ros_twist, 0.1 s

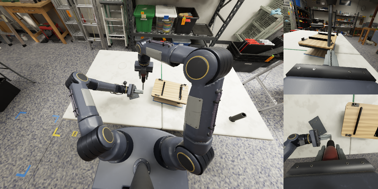R 492 39 297, -1 1 -100, -1 -100 -1, 35. L 485 48 115, 0 -99 -10, -100 0 0, 2. Base. Camera 42 8 798, 52 5 -85, 10 -100 0

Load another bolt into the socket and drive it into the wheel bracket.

right_twist: {linear: {x: 0.000, y: 0.000, z: 0.000}, angular: {x: 0.00, y: 0.00, z: 0.00}}
right_gripper: {position: 0.000}
left_twist: {linear: {x: 0.000, y: 0.000, z: 0.000}, angular: {x: 0.00, y: 0.00, z: 0.00}}
left_gripper: {position: 0.000}
cmd_vel: {linear: {x: 0.000, y: 0.000}, angular: {z: 0.00}}
